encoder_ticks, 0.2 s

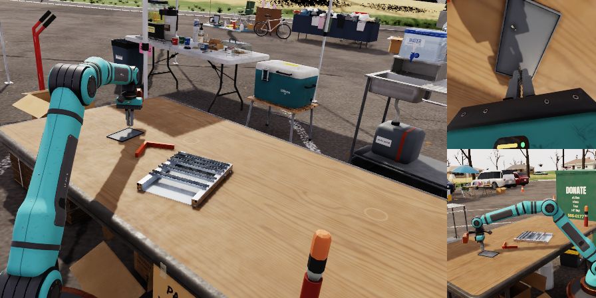R joints -38 33 71 0 79 -5, 770 553 44, -2 -4 -100, -69 72 -2, 6. Base. Camera -182 -840 659, 70 59 -40, 67 -74 8
1614,2418,2855,2045,2944,1986,6,0,0,2048

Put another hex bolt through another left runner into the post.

1637,2329,2976,2051,2835,1997,0,0,0,2048
